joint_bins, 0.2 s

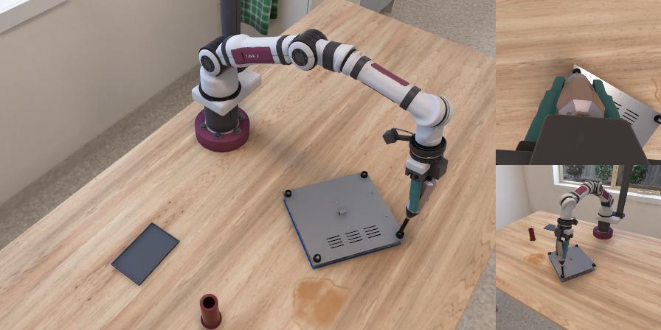R joints 1 56 42 -26 81 -13, 605 -16 188, 24 -4 -97, -17 -99 0, 33. Camera 638 -694 986, -39 50 -77, 78 62 1

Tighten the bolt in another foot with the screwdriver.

128 128 129 129 126 129 0
